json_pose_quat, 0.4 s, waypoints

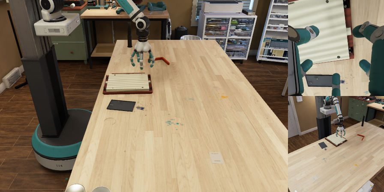R 643 -181 911, 0 0 -100, 49 -87 0, 100, tips 0 -59 147, 55 -18 147, 34 47 147, -34 47 147, -55 -18 147. Base. Camera 685 -1567 1505, -2 86 -52, 100 3 0
{"arm": {"position": [0.643, -0.181, 0.911], "rotation": [0.002, -0.968, -0.253, -0.002], "gripper": 0.100, "thumb": [0.000, -0.059, 0.147], "index": [0.055, -0.018, 0.147], "middle": [0.034, 0.047, 0.147], "ring": [-0.034, 0.047, 0.147], "little": [-0.055, -0.018, 0.147]}, "base": [0.000, 0.000, 0.000]}

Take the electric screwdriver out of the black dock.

{"arm": {"position": [0.638, -0.159, 0.923], "rotation": [0.002, -0.863, -0.506, -0.001], "gripper": 0.101, "thumb": [0.000, -0.058, 0.147], "index": [0.056, -0.018, 0.147], "ring": [-0.034, 0.048, 0.147]}}
